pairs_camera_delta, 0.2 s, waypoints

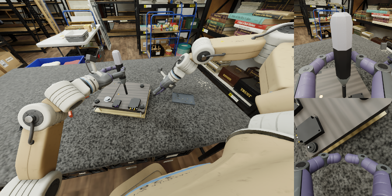R 48 -18 574, -52 53 67, 63 -29 72, 5, tips 0 -11 130, 0 11 131. L -126 -134 443, 42 -55 72, 91 23 -34, 25, tips 0 21 145, 0 -21 146. Base. Head -29 46. Camera 1254, 0 -70 -72

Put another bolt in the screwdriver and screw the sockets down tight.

R: position x=+47 y=+0 z=+13 rotation rx=-0.6 ry=+9.8 rz=+1.6 grip=-1 thumb thumb_x=+0 thumb_y=+0 thumb_z=+0 index index_x=+0 index_y=-1 index_z=+0 | L: position x=+31 y=+6 z=+0 rotation rx=+2.4 ry=-1.1 rz=+3.2 grip=-15 thumb thumb_x=+0 thumb_y=-29 thumb_z=-14 index index_x=+0 index_y=+44 index_z=-27 | base forward=+0 left=+0 turn_left=+0.0
